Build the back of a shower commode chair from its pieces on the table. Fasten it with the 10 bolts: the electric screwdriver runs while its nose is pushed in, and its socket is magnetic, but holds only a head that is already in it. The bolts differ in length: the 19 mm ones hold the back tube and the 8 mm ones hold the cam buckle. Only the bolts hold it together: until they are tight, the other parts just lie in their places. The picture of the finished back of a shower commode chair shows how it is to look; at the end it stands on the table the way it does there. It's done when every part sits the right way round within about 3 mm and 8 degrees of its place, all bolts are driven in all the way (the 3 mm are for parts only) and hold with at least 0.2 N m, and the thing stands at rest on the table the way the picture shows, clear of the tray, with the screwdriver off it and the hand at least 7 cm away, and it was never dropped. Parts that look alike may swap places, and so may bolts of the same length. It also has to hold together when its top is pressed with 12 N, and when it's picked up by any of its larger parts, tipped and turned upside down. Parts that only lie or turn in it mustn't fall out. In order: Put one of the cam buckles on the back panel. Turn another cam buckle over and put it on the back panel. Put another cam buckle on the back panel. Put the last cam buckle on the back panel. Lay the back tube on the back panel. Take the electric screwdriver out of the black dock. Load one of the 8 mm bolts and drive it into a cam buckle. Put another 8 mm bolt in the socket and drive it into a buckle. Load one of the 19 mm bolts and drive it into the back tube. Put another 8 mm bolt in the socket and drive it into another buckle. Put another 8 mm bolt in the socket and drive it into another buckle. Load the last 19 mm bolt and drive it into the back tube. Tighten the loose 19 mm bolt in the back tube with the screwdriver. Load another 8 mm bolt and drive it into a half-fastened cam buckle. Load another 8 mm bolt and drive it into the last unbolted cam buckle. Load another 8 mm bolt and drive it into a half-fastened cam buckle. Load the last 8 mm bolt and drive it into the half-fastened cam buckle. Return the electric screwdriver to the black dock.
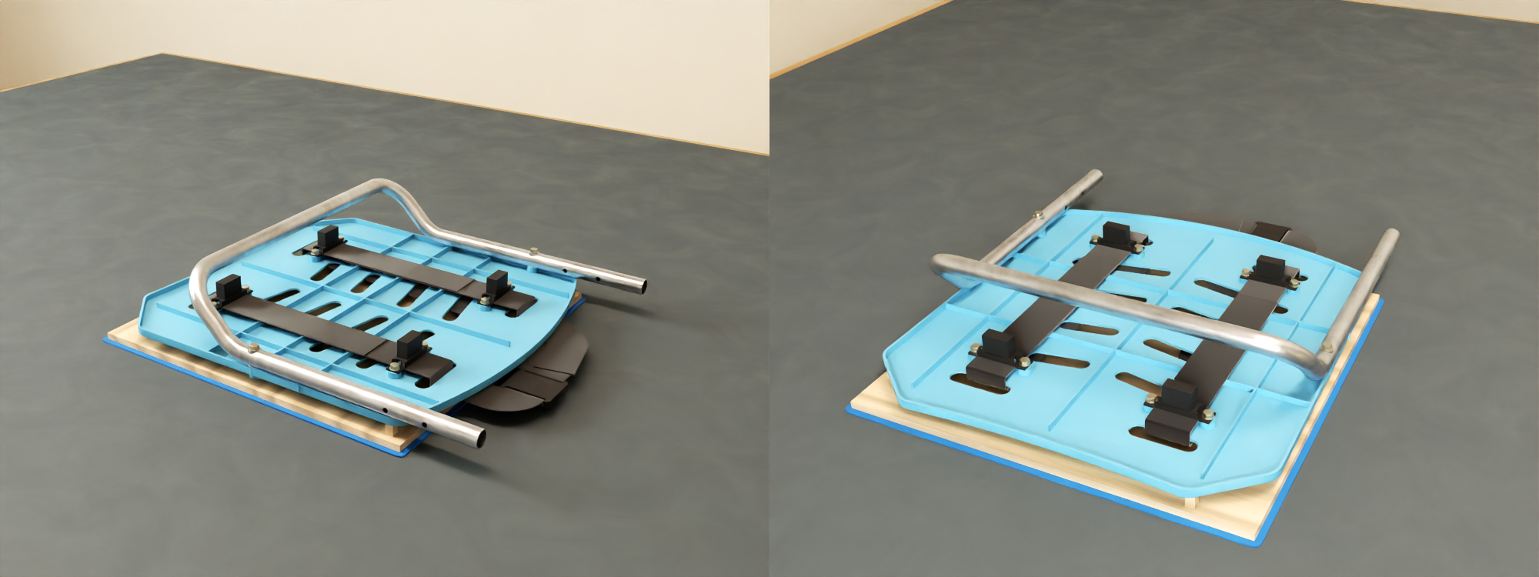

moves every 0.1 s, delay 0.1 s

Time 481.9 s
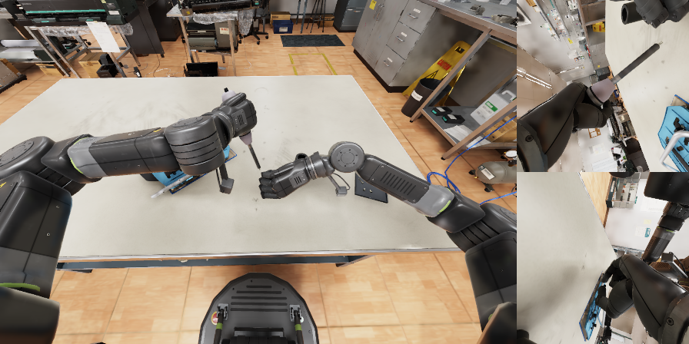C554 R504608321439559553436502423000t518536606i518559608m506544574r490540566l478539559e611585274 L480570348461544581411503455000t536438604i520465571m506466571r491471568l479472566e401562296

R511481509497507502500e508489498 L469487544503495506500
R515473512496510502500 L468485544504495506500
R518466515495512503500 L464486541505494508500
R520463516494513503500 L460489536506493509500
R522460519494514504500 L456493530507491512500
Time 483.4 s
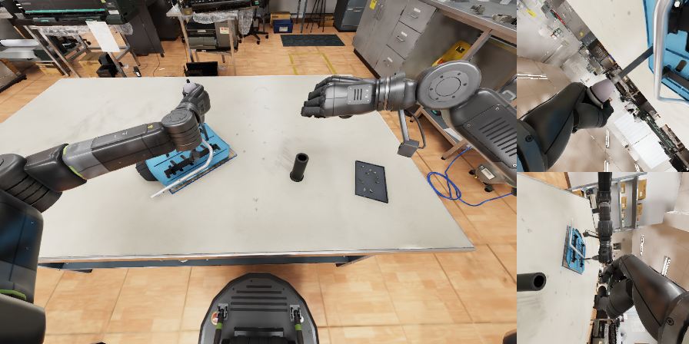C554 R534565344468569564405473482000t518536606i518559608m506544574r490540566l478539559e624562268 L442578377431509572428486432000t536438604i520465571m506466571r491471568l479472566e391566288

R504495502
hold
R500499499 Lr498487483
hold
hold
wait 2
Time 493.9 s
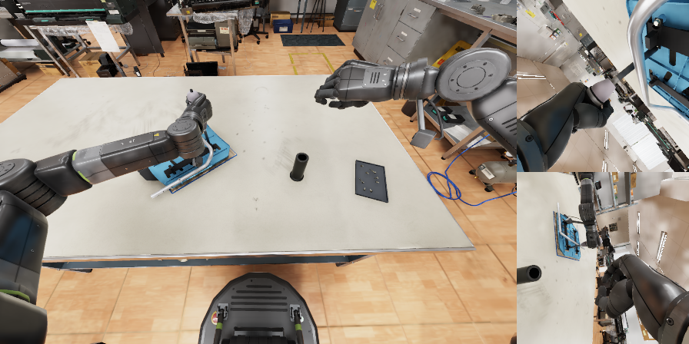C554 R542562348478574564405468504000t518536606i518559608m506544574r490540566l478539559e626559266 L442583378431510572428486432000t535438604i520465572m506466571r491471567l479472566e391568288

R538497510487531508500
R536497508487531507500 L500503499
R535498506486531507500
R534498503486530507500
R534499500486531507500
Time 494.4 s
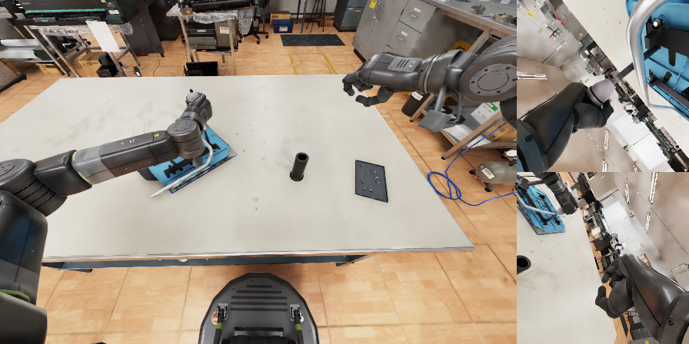C554 R562561352498586550427464559000t518536606i518559608m506544574r490540566l478539559e630553259 L441583378431510572428487432000t535438604i520465572m506466571r491471567l479472566e391568288

R533503497487531507500 Lm500489484
R531509493487530507500 L501503498r498486487
R529520489487529507500
R525529485488527506500 L501504499
R519540481489524505500e506502484
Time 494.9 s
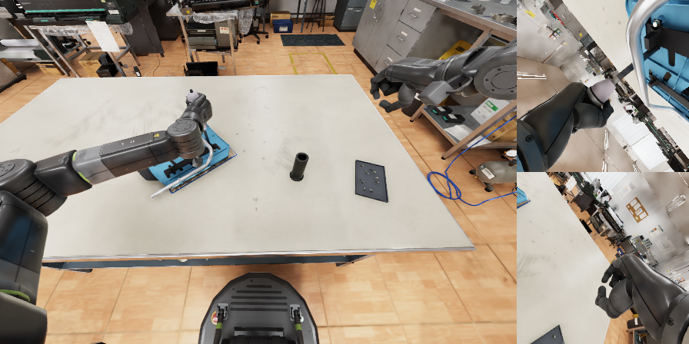C554 R578567349507596529469475592000t518536606i518559608m506544574r490540566l478539559e631553255 L441583378431510572428487432000t535438604i520465572m506466571r491470568l479472566e391568288

R515546478491520505500 Lr499487485
R513549476492518504500
R513551476492518504500
R513551477492518504500
R513551478492517504500 Li502490484
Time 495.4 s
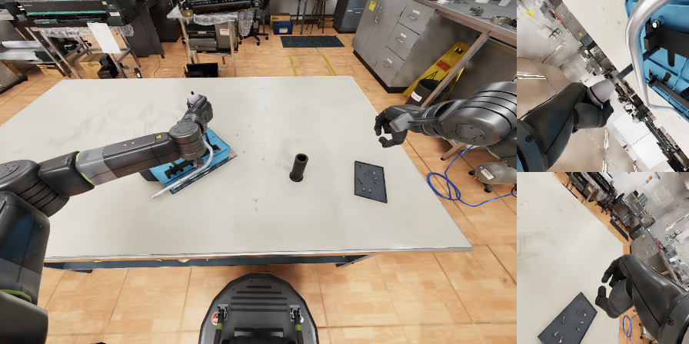C554 R584588340506599514499486599000t518536606i518559608m506544574r490540566l478539559e633555249 L442585378431509572428486432000t536438604i520465571m506466571r491470568l479472566e392568289

R513551477492517504500
R511549477492516504500 Lr499487484
R510545480493514503500 L500501498
R508536485495511502500 L500500498
R505525491497507501500 L500498499
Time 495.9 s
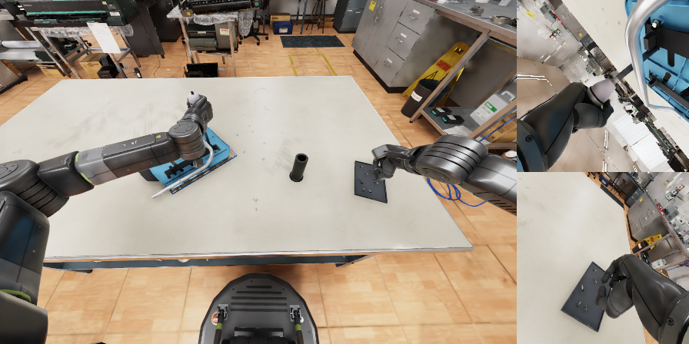C554 R590613328501600500527500596000t518536606i518559608m506544574r490540566l478539559e635559243 L441584378431510572428486432000t536438604i520465571m506466571r491470568l479472566e391568289

R502515496 L500498499
hold
R499501499
hold
hold
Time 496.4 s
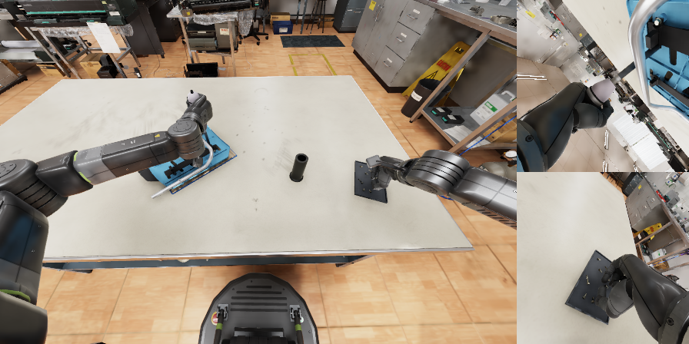C554 R591619326500600498532502595000t518536606i518559608m506544574r490540566l478539559e634559243 L441584378431509572428486432000t536438604i520465571m506466571r491470568l479472566e391568289

hold
Lr498487483
hold
Lm499489485
hold
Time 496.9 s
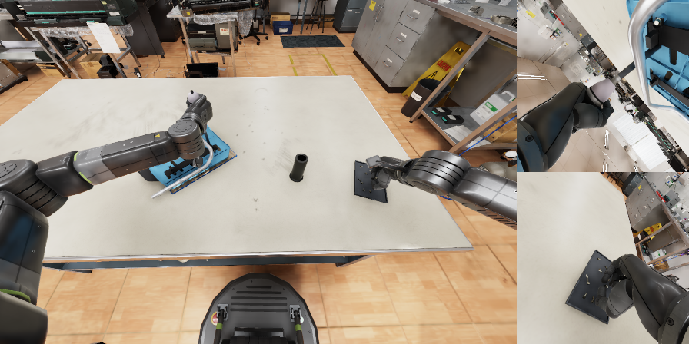C554 R591619326501600498532502595000t518536606i518559608m506544574r490540566l478539559e634559243 L442584378431509572428486432000t536438604i520465571m506466571r491470568l479472566e391568289

hold
hold
L500500499
Lm500489485
hold
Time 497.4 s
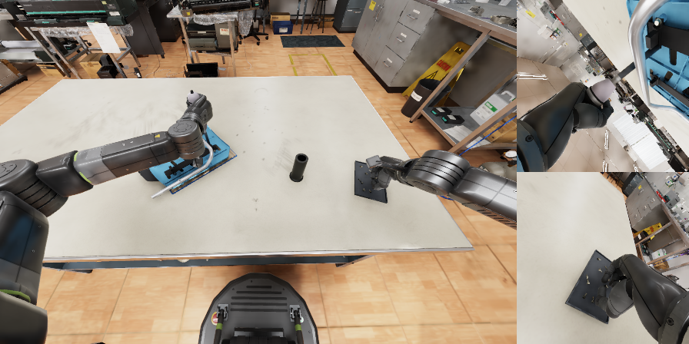C554 R591619326501600498532502595000t518536606i518559608m506544574r490540566l478539559e634559243 L442584378431509572428486432000t536438604i520465572m505466571r491471566l479472566e391568289

Lr499486485
hold
hold
Lm501489484
Lr498486486
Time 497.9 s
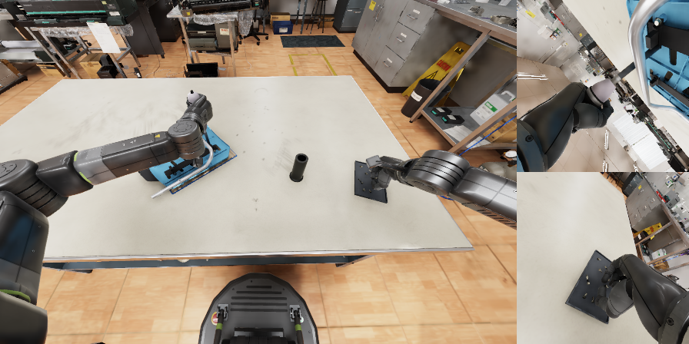C554 R591619326501600498532502595000t518536606i518559608m506544574r490540566l478539559e634559243 L442584378431509572428486432000t536438604i520465572m505466571r491471566l479472566e391568289

hold
hold
hold
hold
hold
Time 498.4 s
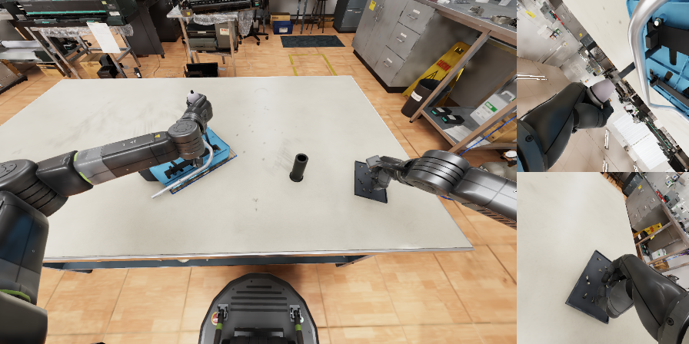C554 R591619326500600498532502595000t518536606i518559608m506544574r490540566l478539559e634559243 L442584378431509572428486432000t536438604i520465572m506466571r491471567l479472566e391568289

hold
Lm500489484
hold
hold
hold
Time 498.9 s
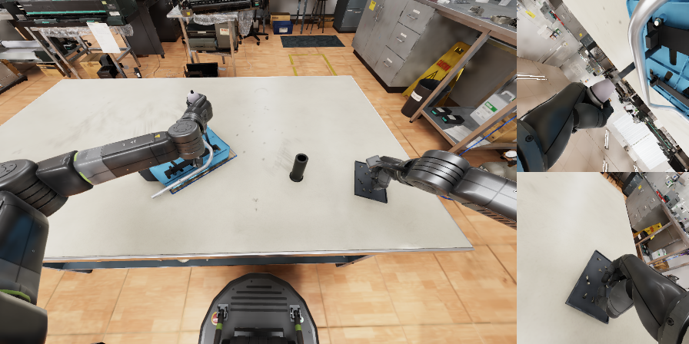C554 R591619326501600498532502595000t518536606i518559608m506544574r490540566l478539559e634559243 L442584378431509572428486432000t536438604i520465572m506466571r491471567l479472566e391568289

hold
Lr499486486
hold
hold
hold
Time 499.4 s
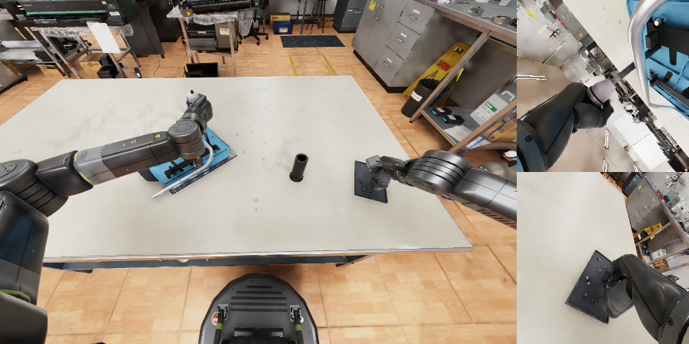C554 R591619326501600498532502595000t518536606i518559608m506544574r490540566l478539559e634559243 L442584378431509572428486432000t536438604i520465572m506466571r491471567l479472566e391568289

hold
Lr498486487
hold
hold
Lm499490484
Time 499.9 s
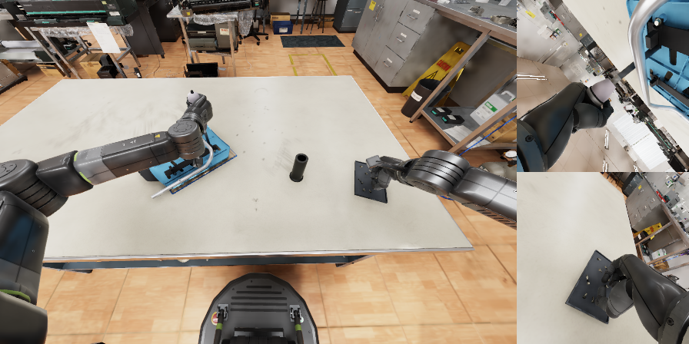C554 R591619326501600498532502595000t518536606i518559608m506544574r490540566l478539559e634559243 L442584378431509572428486432000t536438604i520465572m506466571r491470568l479472566e391568289

hold
Lr499487485
hold
hold
Ll499488482
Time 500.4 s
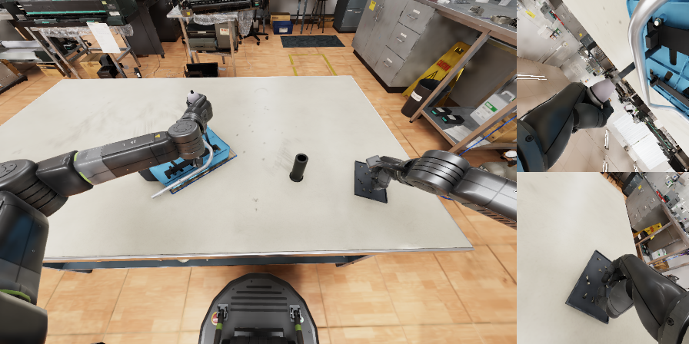C554 R591619326501600498532502595000t518536606i518559608m506544574r490540566l478539559e634559243 L442584378431509572428486432000t536438604i520465572m505466571r491470568l479472566e392568289

Lm500490484
Lr499487484
hold
hold
hold
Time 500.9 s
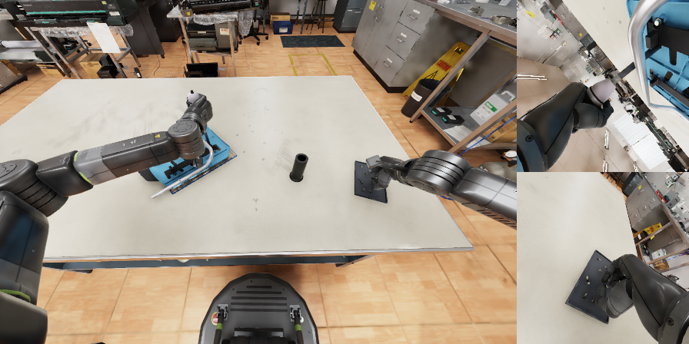C554 R591619326501600498532502595000t518536606i518559608m506544574r490540566l478539559e634559243 L442584378431509572428486432000t536438604i520465572m505466571r491470568l479472566e391568289

Lr498487484
Lm501489484
hold
hold
hold
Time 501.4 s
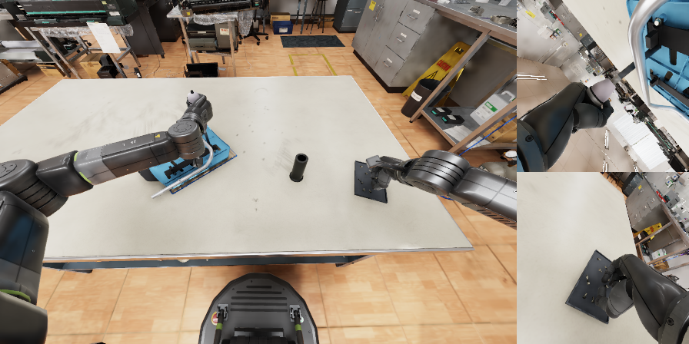C554 R591619326501600498532502595000t518536606i518559608m506544574r490540566l478539559e634559243 L442584378431509572428486432000t536438604i520465572m506466571r491470568l479472566e391568289

Lr499487483
hold
Li501490484
Lm500490484
hold
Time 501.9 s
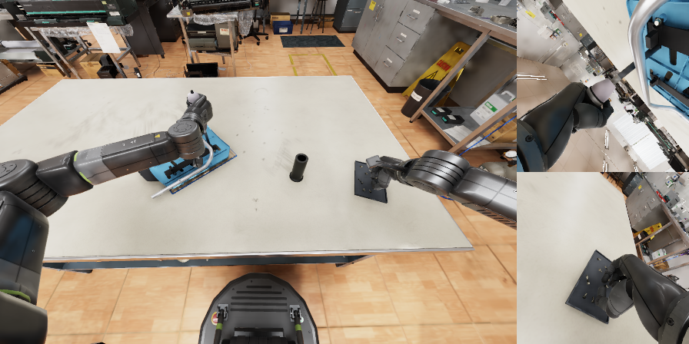C554 R591619326501600498532502595000t518536606i518559608m506544574r490540566l478539559e634559243 L442584378431509572428486432000t536438604i519465572m506466571r491471566l479472566e391568289

hold
Lr498486485
hold
hold
Lr498486486
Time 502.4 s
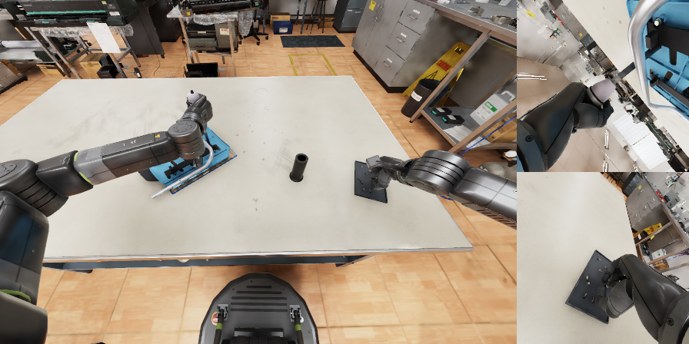C554 R591619326501600498532502595000t518536606i518559608m506544574r490540566l478539559e634559243 L442584378431509572428486432000t535438604i519465572m506466571r491471566l479472566e391568289

hold
R498499500t500501500i500498500
R493500502t500501499i500497499 Lr499486486
R486502505t500504497i501494497m500500497r500500497l501500498 Ll498488481
R482503507t501508495i502492495e495506518 Li502490483m500490484
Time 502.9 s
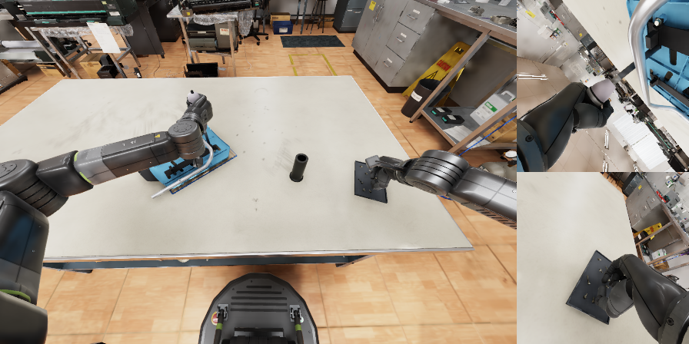C554 R591619327501600498532502595000t518537606i518557608m506544574r490540566l478539559e634560244 L442584378431509572428486432000t535438604i519465572m506466571r491471567l479472566e391568289

R482504508t501511494i502490494m500500497r500500497l501500497
R483503508t502514492i503488492m500500497r500500497
R484503507t502517490i503485490m500500497r500500497l500500498
R489504504t503517489i504485490m500500497r500500497l500500498 Ll499487481
R495504502t503518489i504484490m500500497r500500497l500500498
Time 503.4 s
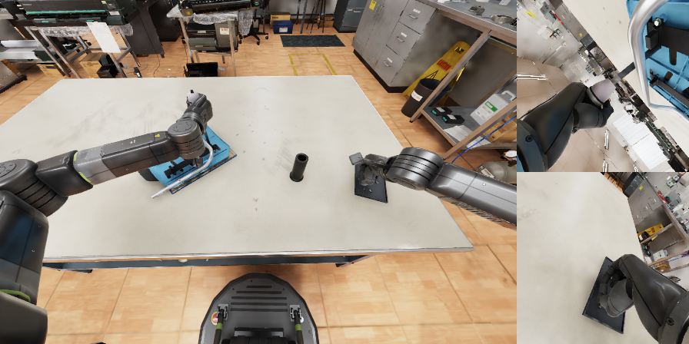C554 R583621330501600497532502595000t518542604i519552605m506544569r490540561l479540556e632563252 L442584378431509572428486432000t535438604i520465572m505466571r491471567l478472566e392568289

R499505500t503518488i504483489m500500497l500501498
R500504499t503519487m500500497r500501498l500501498 Lr498486487
R500503499t503520486i504482487m500500497r500501498l500501498
Rm500501498
R504501498r499501499l500501499
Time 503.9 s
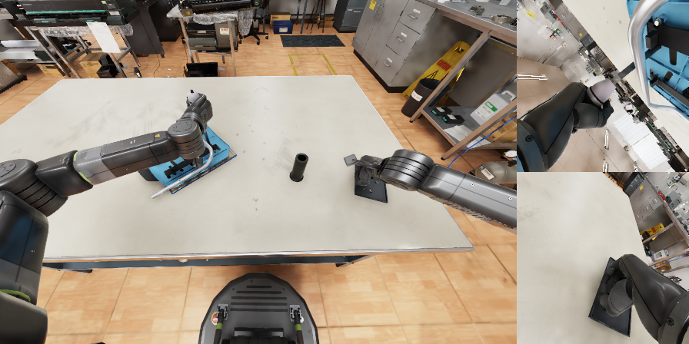C554 R582624331501600497532502595000t518542606i519552607m507544564r490541558l479541552e631564253 L442583378431509572428486432000t535438604i520465572m505466571r491471567l479472566e391568289

R508502497m500501499l500501499
R511501495r500501499
R510501495
R505495497t502515490i503487491m500499503r500500501l500499501
R500491499t501503497i501498498m500498507r500499504l501498503
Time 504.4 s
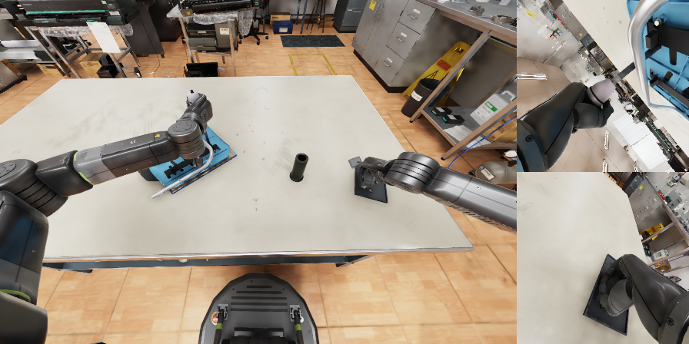C554 R585624330501600498532502595000t518542606i519552607m507545563r490542556l478542551e632563249 L442584378431509572428486432000t535438604i520465572m505466571r491471567l479472566e391568289

R498491500t500495500i499506500m500498508r500499508l501498508
Rt500494501i499506501m500500508l501498507
Ri499505501
Rm500500502r500500502
Rt500499500m500500501r500500502
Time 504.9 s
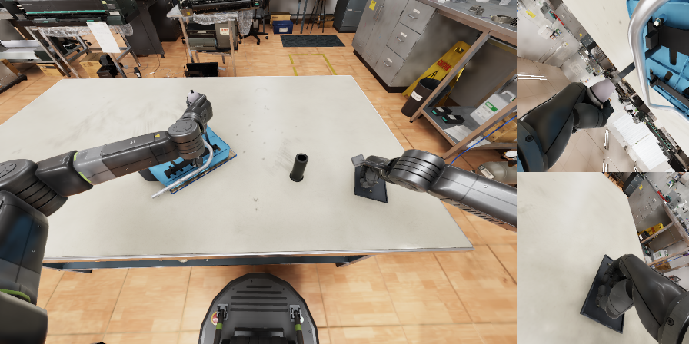C554 R585622330501600497532502595000t518536607i519558608m507543573r490541564l479539559e632563250 L442584378431509572428486432000t535438604i520465572m505466571r491471567l479472566e391568289

hold
hold
hold
hold
Ll499487481
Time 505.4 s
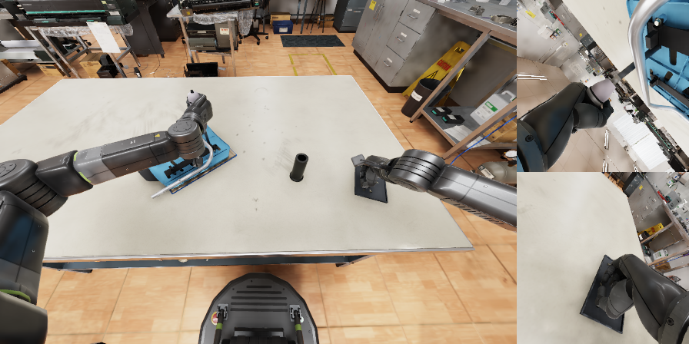C554 R585622330501600498532502595000t518536606i519558608m507543574r490541566l479539559e632563250 L442584378431509572428486432000t535438604i520465572m505466571r491471567l479472566e391568289

hold
hold
Lr499486487
hold
hold
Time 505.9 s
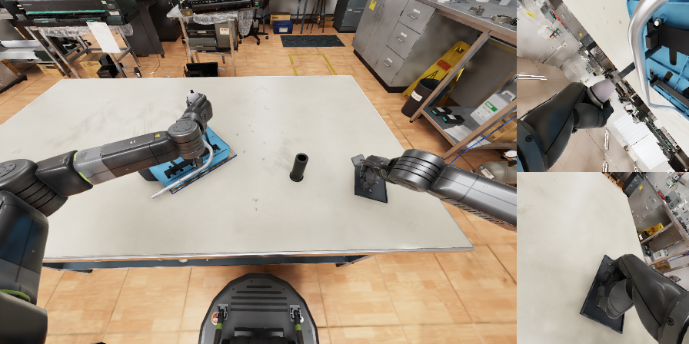C554 R585622330501600498532502595000t518536606i519558608m507543574r490541566l479539559e632563250 L442584378431509572428486432000t535438604i520465572m505466571r491471567l479472566e391568289

hold
hold
hold
hold
hold
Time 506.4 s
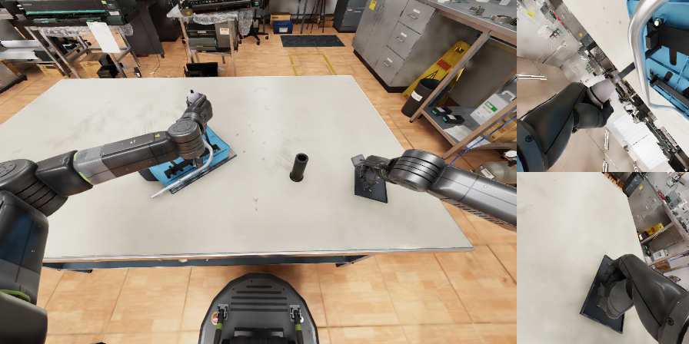C554 R585622330501600498532502595000t518536606i519558608m507543574r490541566l479539559e632563250 L442584378431509572428486432000t535438604i520465572m505466571r491471567l479472566e391568289

hold
hold
hold
hold
hold
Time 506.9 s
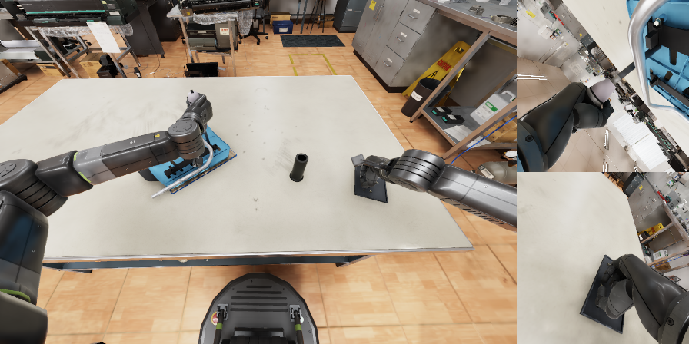C554 R585622330501600498532502595000t518536606i519558608m507543574r490541566l479539559e632563250 L442584378431509572428486432000t535438604i520465572m505466571r491471567l479472566e391568289

hold
Ll499488481
Lr498486486
Li502490484
hold
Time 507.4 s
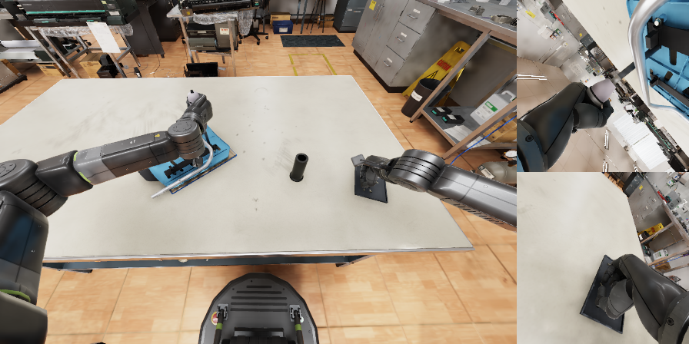C554 R585622330501600498532502595000t518536606i519558608m507543574r490541566l479539559e632563250 L442584378431509572428486432000t535438604i520465572m505466571r491471567l479472566e391568289

R499497499 L500499499
R499493499500501500500 L500497499
R500490499500504500500 L500493499m500490483
R504490496500510500500 L500486499
R507492493500516500500 L500478498
